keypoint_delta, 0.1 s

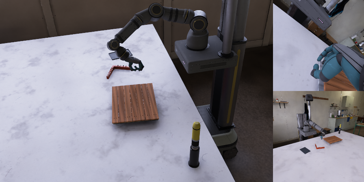R -56 971 1509, 11 99 -3, 97 -11 -23, 4, tips 15 27 90, 15 52 92, 6 36 62. Base. Camera 1802, -4 59 80, 100 6 0

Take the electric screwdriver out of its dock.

R500500500496500501505499499t500500500i500500500m500500500 B472551500
